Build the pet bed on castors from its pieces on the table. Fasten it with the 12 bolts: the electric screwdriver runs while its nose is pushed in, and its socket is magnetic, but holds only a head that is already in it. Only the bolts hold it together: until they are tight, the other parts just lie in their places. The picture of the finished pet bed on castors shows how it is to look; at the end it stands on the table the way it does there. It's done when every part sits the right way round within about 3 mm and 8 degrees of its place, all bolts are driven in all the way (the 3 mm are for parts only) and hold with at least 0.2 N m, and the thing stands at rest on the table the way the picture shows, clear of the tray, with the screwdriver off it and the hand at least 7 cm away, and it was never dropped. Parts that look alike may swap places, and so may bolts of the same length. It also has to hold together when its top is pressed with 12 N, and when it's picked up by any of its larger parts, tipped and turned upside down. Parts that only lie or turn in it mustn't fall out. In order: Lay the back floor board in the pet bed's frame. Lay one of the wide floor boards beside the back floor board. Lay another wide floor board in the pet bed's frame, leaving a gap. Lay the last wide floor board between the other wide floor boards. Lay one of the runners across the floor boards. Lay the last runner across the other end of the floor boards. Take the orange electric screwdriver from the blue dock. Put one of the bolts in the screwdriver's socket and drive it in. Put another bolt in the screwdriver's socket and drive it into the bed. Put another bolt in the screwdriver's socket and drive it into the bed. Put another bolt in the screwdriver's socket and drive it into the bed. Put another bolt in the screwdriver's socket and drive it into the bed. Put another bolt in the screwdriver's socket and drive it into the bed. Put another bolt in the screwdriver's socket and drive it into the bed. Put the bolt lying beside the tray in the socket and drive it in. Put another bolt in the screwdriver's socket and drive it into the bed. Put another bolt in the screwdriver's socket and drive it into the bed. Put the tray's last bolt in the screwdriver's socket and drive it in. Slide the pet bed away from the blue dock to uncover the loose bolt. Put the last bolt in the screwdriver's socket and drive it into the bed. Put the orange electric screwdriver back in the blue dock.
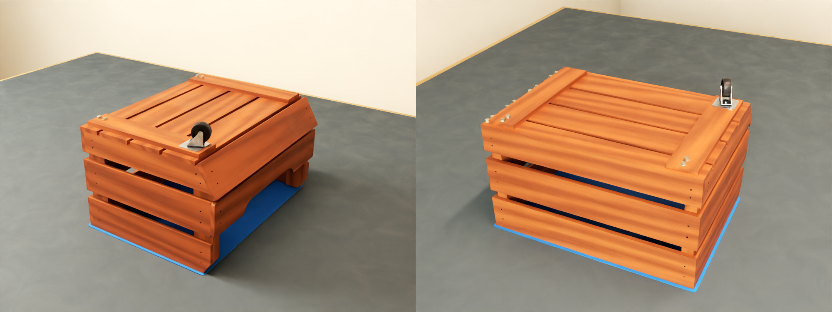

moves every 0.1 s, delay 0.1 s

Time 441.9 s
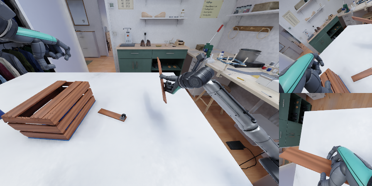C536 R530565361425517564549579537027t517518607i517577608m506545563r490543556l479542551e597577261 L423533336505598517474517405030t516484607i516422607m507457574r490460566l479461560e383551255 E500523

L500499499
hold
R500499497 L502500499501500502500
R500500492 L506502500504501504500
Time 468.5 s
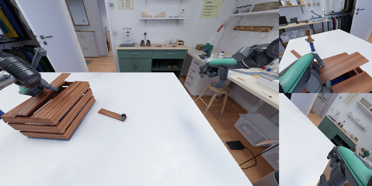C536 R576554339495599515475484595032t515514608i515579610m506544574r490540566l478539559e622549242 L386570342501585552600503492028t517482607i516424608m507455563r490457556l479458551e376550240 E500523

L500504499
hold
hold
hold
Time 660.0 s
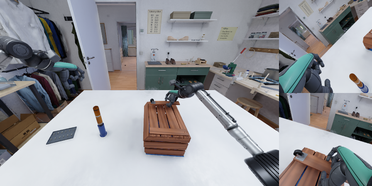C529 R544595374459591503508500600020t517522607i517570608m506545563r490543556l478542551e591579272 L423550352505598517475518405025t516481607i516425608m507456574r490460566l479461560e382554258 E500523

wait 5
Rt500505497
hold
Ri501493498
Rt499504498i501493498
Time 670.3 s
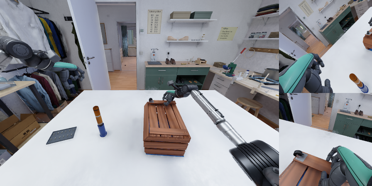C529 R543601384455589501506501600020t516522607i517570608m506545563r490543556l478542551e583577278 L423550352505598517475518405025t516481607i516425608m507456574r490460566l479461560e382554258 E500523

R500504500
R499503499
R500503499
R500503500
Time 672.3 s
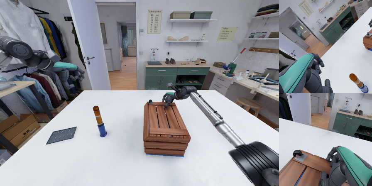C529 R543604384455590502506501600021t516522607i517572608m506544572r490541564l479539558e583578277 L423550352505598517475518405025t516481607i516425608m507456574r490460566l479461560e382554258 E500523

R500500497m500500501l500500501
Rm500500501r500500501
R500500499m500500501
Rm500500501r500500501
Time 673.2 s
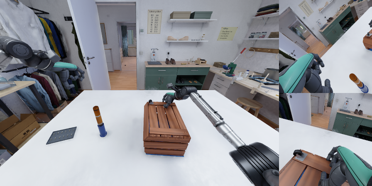C529 R543604384455590502506501600024t516520607i516574608m506544574r490540566l479539560e583579277 L423550352505598517475518405025t516481607i516425608m507456574r490460566l479461560e382554258 E500523

hold
R500498500
R500496500500501499500
R500492500500501497500
R502488500500500495500
R506484499500500493500
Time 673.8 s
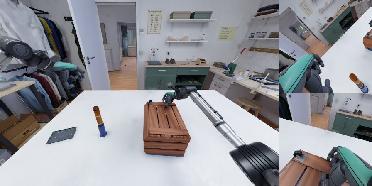C529 R543602384458591502507501600024t516520607i516574608m506544574r490540566l478539560e583577278 L423550352505598517475518405025t516481607i516425608m507456574r490460566l479461560e382554258 E500523

R511482498499500492500
R519480499499500491500
R525481499499499491500
R528482498499500492500
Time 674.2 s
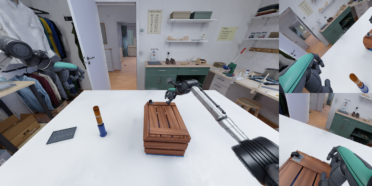C529 R549595383469595501507501600024t516520607i516574608m506544574r490540566l478539560e586572279 L423550352505598517475518405025t516481607i516425608m507456574r490460566l479461560e382554258 E500523

R526485498500500493500
R519489498500500494500
R511493499500500496500
hold
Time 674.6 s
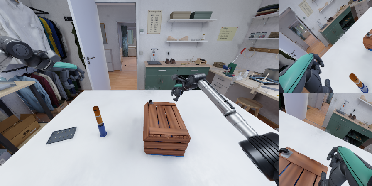C529 R559590382478598501507501600024t516520607i516574608m506544574r490540566l478539560e588569279 L423550352505598517475518405025t516481607i516425608m507456574r490460566l479461560e382554258 E500523

R501499500
hold
hold
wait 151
B500504500
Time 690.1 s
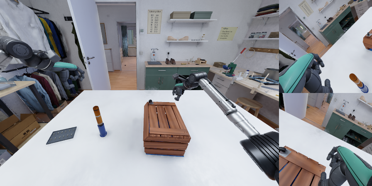C529 R560589382479598501507501600024t516520607i516574608m506544574r490540566l478539560e589569279 L423550352505598517475518405025t516481607i516425608m507456574r490460566l479461560e382554258 E500523

B500514500
B500526500
L494501500 B500538500
B500547500
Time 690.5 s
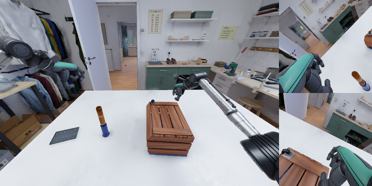C529 R559589382478598501507501600024t516520607i516574608m506544574r490540566l478539560e587569279 L423550352504598517475518405025t516481607i516425608m507456574r490460566l479461560e381554258 E500523

B500552500
B500553500
B500549500
B500542500
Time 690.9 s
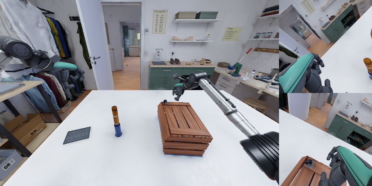C529 R560589382479598501507501600024t516520607i516574608m506544574r490540566l478539560e589569279 L423550352505598517475518405025t516481607i516425608m507456574r490460566l479461560e383554258 E500523

B499532501
B499519500
hold
hold
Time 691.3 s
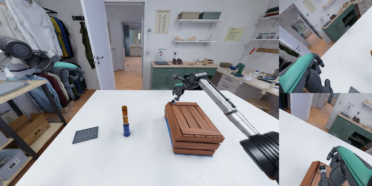C529 R560589383479598501507501600024t516520607i516574608m506544574r490540566l478539560e590569280 L423550352505598517475518405025t516481607i516425608m507456574r490460566l479461560e383554258 E500523

hold
L500500500
hold
hold
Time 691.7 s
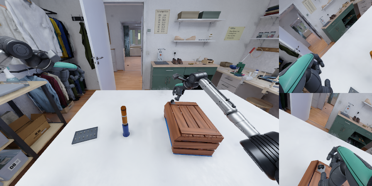C530 R560589382479598501507501600024t516520607i516574608m506544574r490540566l478539560e589569279 L423550352505598517475518405025t516481607i516425608m507456574r490460566l479461560e382554258 E500523

hold
hold
hold
hold
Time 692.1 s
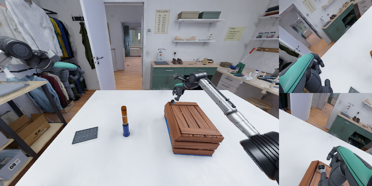C529 R560589382479598501507501600024t516520607i516574608m506544574r490540566l478539560e588569279 L423550352505598517475518405025t516481607i516425608m507456574r490460566l479461560e382554258 E500523

hold
hold
hold
hold
hold
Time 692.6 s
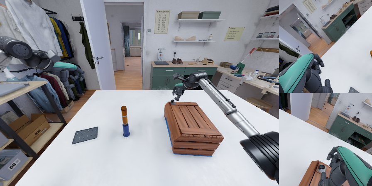C529 R560589382479598501507501600024t516520607i516574608m506544574r490540566l478539560e589569279 L423550352505598517475518405025t516481607i516425608m507456574r490460566l479461560e382554258 E500523

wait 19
R499499499
R496495495499498500500
R493491490499495501500
R487482483498491502500
R481476476497487502500
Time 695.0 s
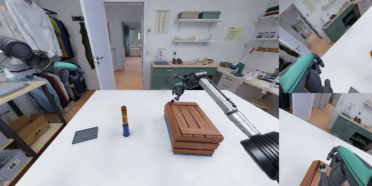C530 R557587380478598499502502600024t516520607i516574608m506544574r490540566l478539560e590569279 L423550352505598517475518405025t516481607i516425608m507456574r490460566l479461560e382554258 E500523

R477471471496485503500
R476471469496484503500
R476471469496483503500
R476472468496482502500
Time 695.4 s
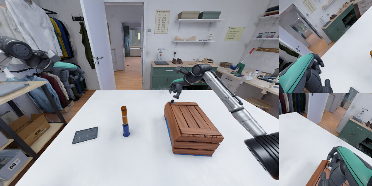C529 R548575368476596490481506598024t516520607i516574608m506544574r490540566l478539560e591567279 L423550352505598517475518405025t516481607i516425608m507456574r490460566l479461560e382554258 E500523

R479473465497481501500
R482473462498479500500
R484475460499477499500
R486476459500476499500
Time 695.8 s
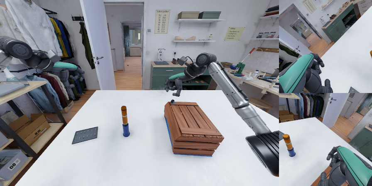C529 R540564352480596480455509589024t516520607i516574608m506544574r490540566l478539560e591566279 L423550352505598517475518405025t516481607i516425608m507456574r490460566l479461560e382554258 E500523

R488479460501475498500
R489481461503475498500e507492499
R489486465505475499500e511491496
R490490468506475499500e513491495
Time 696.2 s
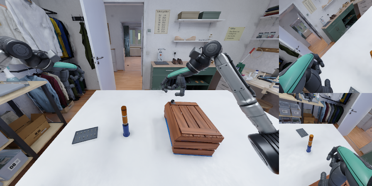C530 R535556336490597479427507568024t516520607i516574608m506544574r490540566l478539560e594563278 L423550352505598517475518405025t516481607i516425608m507456574r490460566l479461560e382554258 E500523

R490493471508474500500e511493494
R490496474509474500500
R489500477510474501500
R488507481510475501500
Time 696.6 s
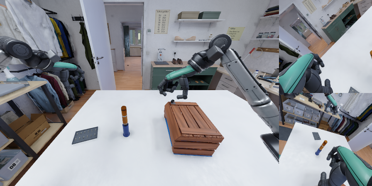C529 R531554325497599489408501538024t516520607i516574608m506544574r490540566l478539560e597563277 L423550352505598517475518405025t516481607i516425608m507456574r490460566l479461560e382554258 E500523

R488512485511475502500
R488515489512476503500
R485518492513477504500
R481520495515479505500
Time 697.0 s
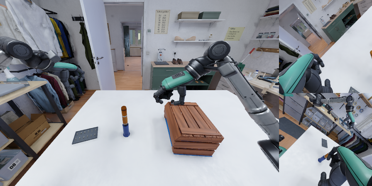C529 R526560320495600505400495503024t516520607i516574608m506544574r490540566l478539560e596569275 L423550352505598517475518405025t516481607i516425608m507456574r490460566l479461560e382554258 E500523

R476524500516481508500
R473526505517483510500
R472527508519484511500
R473528510520486511500
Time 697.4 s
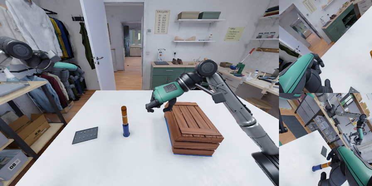C529 R515570321479595525405486474024t516520607i516574608m506544574r490540566l478539560e593579271 L423550352505598517475518405025t516481607i516425608m507456574r490460566l479461560e382554258 E500523

R473530512522489511500
R473532514523492511500
R474533514524494510500
R474534514525496510500
